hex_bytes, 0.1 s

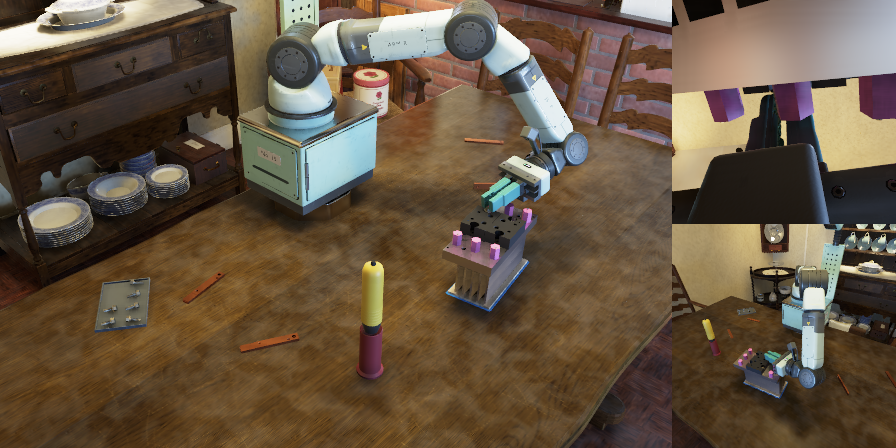R 307 705 1150, -78 22 -59, 60 0 -80, 10. Camera 877, 0 55 84, 100 0 0

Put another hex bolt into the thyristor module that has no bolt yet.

80E7FC803800800800FFF
